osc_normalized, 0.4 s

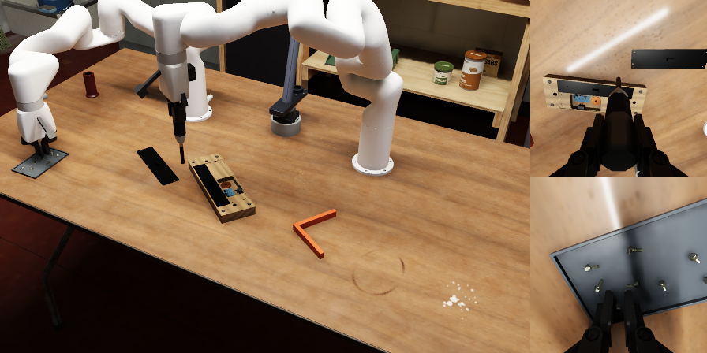R 506 -597 28, 0 0 -100, 96 -29 0, 11. L 431 -111 257, -1 -1 -100, -50 -86 1, 30. Camera 1548 772 1049, -71 -39 -58, -48 88 0

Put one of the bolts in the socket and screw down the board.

[-0.002, -0.002, -0.002, 0.000, 0.000, 0.000, 0.83, 0.000, 0.000, 0.000, 0.000, 0.000, 0.000, 1.00]
